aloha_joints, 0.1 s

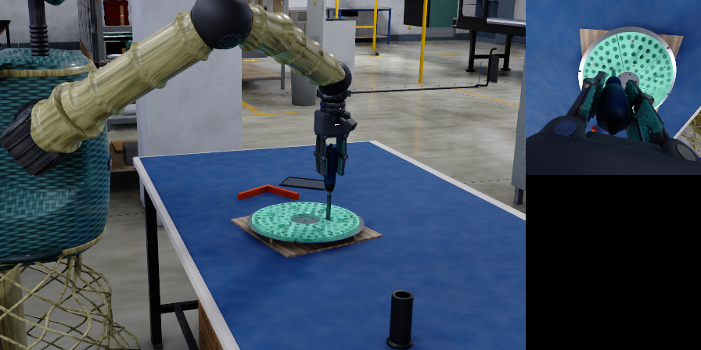R joints 127 26 49 97 -56 -67 -47, 766 -84 177, -1 1 -100, -99 -15 0, 34. Torso joints 512. Base. Camera 370 -1765 646, 12 95 -27, 99 -13 0
[2.224, 0.451, 0.859, 1.693, -0.981, -1.175, -0.821, 0.30, 0.512, 0.000, 0.000, 0.000]

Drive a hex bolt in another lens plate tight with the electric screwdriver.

[2.222, 0.451, 0.857, 1.694, -0.984, -1.171, -0.820, 0.21, 0.512, 0.000, 0.000, 0.000]
